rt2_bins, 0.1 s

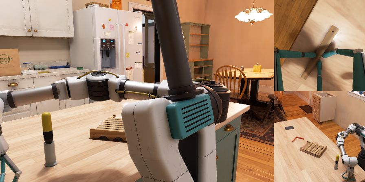R 574 267 -17, 0 0 -100, 7 -100 0, 23, tips 0 -19 166, 14 9 166, -14 9 166. Base. Camera -174 382 446, 69 -69 -20, -71 -70 -1

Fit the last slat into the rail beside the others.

0 128 128 140 128 128 128 245 128 128 128 128 128 128 129 129 128 128 128 128
